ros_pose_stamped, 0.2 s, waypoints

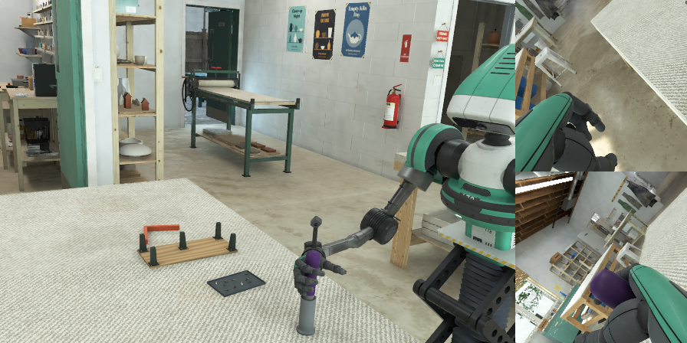R 636 29 179, -1 99 12, 100 0 9, 50, tips 22 8 127, 22 64 123, 4 83 123, -13 93 123, -28 98 105. L 398 400 280, 0 1 -100, -100 0 0, 20, tips 15 -23 125, 15 -71 126, 6 -44 74, -10 -40 66, -21 -39 60. Base. Camera 1288 831 686, -48 -84 -25, -88 48 5
right_pose: {position: {x: 0.6355, y: 0.0285, z: 0.1788}, orientation: {x: -0.445, y: -0.492, z: -0.548, w: 0.509}}
right_gripper: {position: 0.0504}
right_thumb: {thumb_x: 0.0219, thumb_y: 0.0081, thumb_z: 0.1269}
right_index: {index_x: 0.0215, index_y: 0.0643, index_z: 0.1228}
right_middle: {middle_x: 0.0044, middle_y: 0.0826, middle_z: 0.1230}
right_ring: {ring_x: -0.0126, ring_y: 0.0931, ring_z: 0.1226}
right_little: {little_x: -0.0277, little_y: 0.0979, little_z: 0.1053}
left_pose: {position: {x: 0.3979, y: 0.4001, z: 0.2798}, orientation: {x: -0.707, y: 0.707, z: 0.002, w: 0.002}}
left_gripper: {position: 0.0196}
left_thumb: {thumb_x: 0.0149, thumb_y: -0.0226, thumb_z: 0.1247}
left_index: {index_x: 0.0154, index_y: -0.0710, index_z: 0.1257}
left_middle: {middle_x: 0.0058, middle_y: -0.0436, middle_z: 0.0740}
left_ring: {ring_x: -0.0095, ring_y: -0.0399, ring_z: 0.0660}
left_little: {little_x: -0.0212, little_y: -0.0392, little_z: 0.0598}
base: {forward: 0.0000, left: 0.0000, turn_left: 0.000}

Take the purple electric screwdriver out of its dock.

right_pose: {position: {x: 0.6354, y: 0.0289, z: 0.1789}, orientation: {x: -0.445, y: -0.492, z: -0.548, w: 0.510}}
right_gripper: {position: 0.0000}
right_thumb: {thumb_x: 0.0329, thumb_y: 0.0590, thumb_z: 0.1082}
right_index: {index_x: 0.0207, index_y: 0.0419, index_z: 0.0658}
right_middle: {middle_x: 0.0054, middle_y: 0.0391, middle_z: 0.0685}
right_ring: {ring_x: -0.0098, ring_y: 0.0358, ring_z: 0.0677}
right_little: {little_x: -0.0210, little_y: 0.0363, little_z: 0.0742}
left_pose: {position: {x: 0.3978, y: 0.4002, z: 0.2798}, orientation: {x: -0.707, y: 0.707, z: 0.001, w: 0.003}}
left_gripper: {position: 0.0195}
left_thumb: {thumb_x: 0.0150, thumb_y: -0.0224, thumb_z: 0.1247}
left_index: {index_x: 0.0149, index_y: -0.0710, index_z: 0.1256}
left_middle: {middle_x: 0.0057, middle_y: -0.0435, middle_z: 0.0740}
left_ring: {ring_x: -0.0096, ring_y: -0.0399, ring_z: 0.0661}
left_little: {little_x: -0.0210, little_y: -0.0392, little_z: 0.0598}
base: {forward: -0.0001, left: 0.0003, turn_left: 0.000}
